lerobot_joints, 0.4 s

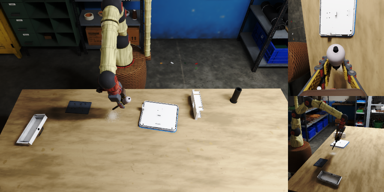R joints 0 12 31 73 10 81 -87, 570 49 927, -30 16 -94, 95 -7 -31, 29. Torso joints 52. Base. Camera 1373 171 1893, -66 0 -75, 0 100 0
{"j1.pos": -0.3, "j2.pos": 11.8, "j3.pos": 31.4, "j4.pos": 73.0, "j5.pos": 9.7, "j6.pos": 81.3, "j7.pos": -87.3, "grip.pos": 22, "t1.pos": 52.0, "forward.pos": 0.0, "left.pos": 0.0, "turn_left.pos": 0.0}

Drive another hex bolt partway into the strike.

{"j1.pos": -3.4, "j2.pos": 14.2, "j3.pos": 29.9, "j4.pos": 69.8, "j5.pos": 19.7, "j6.pos": 84.1, "j7.pos": -101.0, "grip.pos": 0, "t1.pos": 52.1, "forward.pos": 0.0, "left.pos": 0.0, "turn_left.pos": 0.0}
